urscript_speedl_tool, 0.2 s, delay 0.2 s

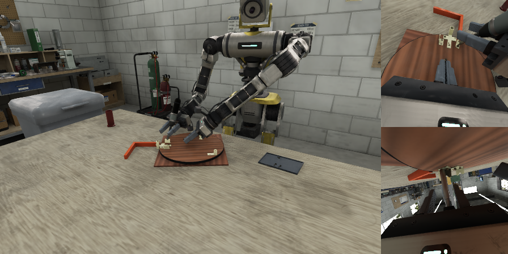R -129 408 969, -61 35 -71, 76 1 -65, 44. L -32 430 918, -78 62 4, 5 1 100, 2. Base. Camera 481, -1 37 93, 100 4 0

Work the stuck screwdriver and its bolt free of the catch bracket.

speedl(in_tool([0.000, 0.000, 0.000, 0.00, 0.00, 0.00]), a=5) # right
rq_move(153) # right
speedl(in_tool([0.000, 0.000, 0.000, 0.00, 0.00, 0.00]), a=5) # left
rq_move(255) # left
set_base([0.000, 0.000, 0.00])
